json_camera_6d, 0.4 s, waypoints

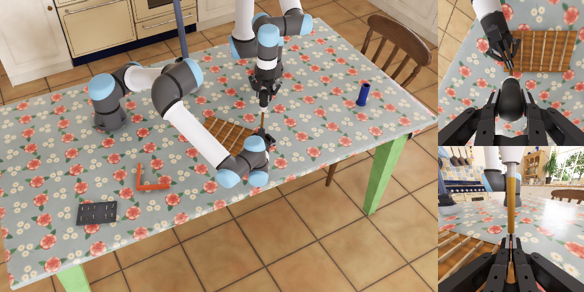R 181 -58 1848, 12 -65 75, 99 7 -10, 2. L 181 -204 1726, 2 69 73, -89 -32 32, 36. Camera 2151, -1 -68 -73
{"right": {"position": [0.181, -0.058, 1.848], "rotation": [-0.007, -0.760, -0.650, 0.993, 0.074, -0.097], "gripper": 0.002}, "left": {"position": [0.181, -0.204, 1.726], "rotation": [-0.450, 0.656, -0.606, -0.893, -0.315, 0.322], "gripper": 0.036}}

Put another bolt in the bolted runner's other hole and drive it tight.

{"right": {"position": [0.181, -0.058, 1.848], "rotation": [-0.007, -0.759, -0.651, 0.993, 0.073, -0.097], "gripper": 0.017}, "left": {"position": [0.181, -0.204, 1.726], "rotation": [-0.450, 0.656, -0.606, -0.893, -0.315, 0.322], "gripper": 0.026}}
